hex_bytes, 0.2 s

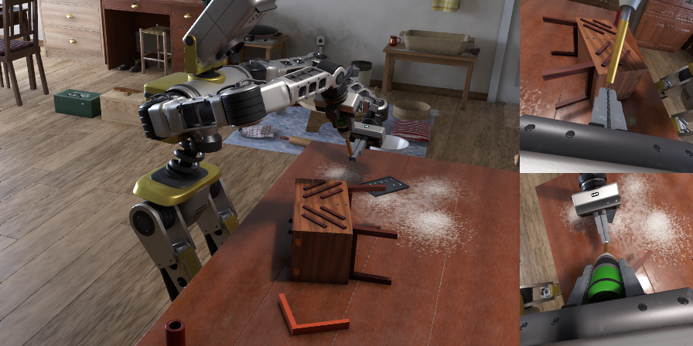R 242 564 1575, 29 81 50, 86 0 -50, 37. L 293 694 1662, -45 44 -78, -86 0 50, 2. Base. Camera 885, 1 41 91, 100 -2 0

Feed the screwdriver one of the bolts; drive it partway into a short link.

8087F4842800800800FFF800800800800800800FFF800800800
